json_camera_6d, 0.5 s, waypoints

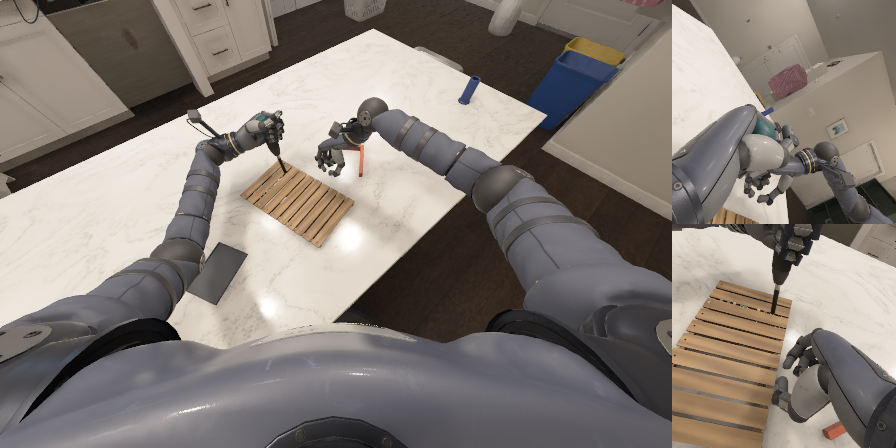R -25 -151 681, -13 76 64, -71 -52 47, 4, tips 18 33 107, 18 61 108, 6 44 74, -10 41 66, -21 39 60. L -132 -255 580, 93 17 -33, -31 85 -42, 0, tips 36 -65 102, 20 -37 70, 5 -35 69, -9 -31 66, -22 -29 64. Base. Camera 598, 0 -46 -89
{"right": {"position": [-0.025, -0.151, 0.681], "rotation": [-0.691, 0.391, -0.607, -0.710, -0.521, 0.473], "gripper": 0.004, "thumb": [0.018, 0.033, 0.107], "index": [0.018, 0.061, 0.108], "middle": [0.006, 0.044, 0.074], "ring": [-0.010, 0.041, 0.066], "little": [-0.021, 0.039, 0.060]}, "left": {"position": [-0.132, -0.255, 0.580], "rotation": [-0.207, -0.489, -0.848, -0.307, 0.855, -0.418], "gripper": 0.000, "thumb": [0.036, -0.065, 0.102], "index": [0.020, -0.037, 0.070], "middle": [0.005, -0.035, 0.069], "ring": [-0.009, -0.031, 0.066], "little": [-0.022, -0.029, 0.064]}, "base": [0.000, 0.000, 0.000]}

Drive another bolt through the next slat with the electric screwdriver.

{"right": {"position": [-0.025, -0.151, 0.681], "rotation": [-0.691, 0.391, -0.607, -0.710, -0.521, 0.473], "gripper": 0.004, "thumb": [0.018, 0.033, 0.107], "index": [0.019, 0.060, 0.108], "middle": [0.006, 0.044, 0.074], "ring": [-0.010, 0.041, 0.066], "little": [-0.021, 0.039, 0.060]}, "left": {"position": [-0.127, -0.249, 0.587], "rotation": [-0.202, -0.487, -0.850, -0.307, 0.855, -0.418], "gripper": 0.000, "thumb": [0.033, -0.070, 0.099], "index": [0.021, -0.046, 0.055], "middle": [0.005, -0.046, 0.057], "ring": [-0.010, -0.040, 0.050], "little": [-0.022, -0.041, 0.046]}, "base": [0.000, 0.000, 0.000]}
